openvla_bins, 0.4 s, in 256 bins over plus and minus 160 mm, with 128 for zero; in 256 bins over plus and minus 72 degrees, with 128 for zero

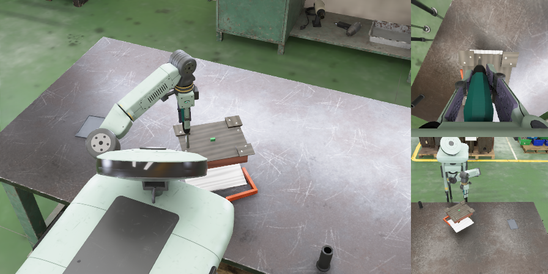R -70 -57 1675, 1 73 69, -24 -66 71, 27. Base. Camera 1448, -1 -73 -69

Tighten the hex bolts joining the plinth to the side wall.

128 128 128 128 128 128 0 128 128 128
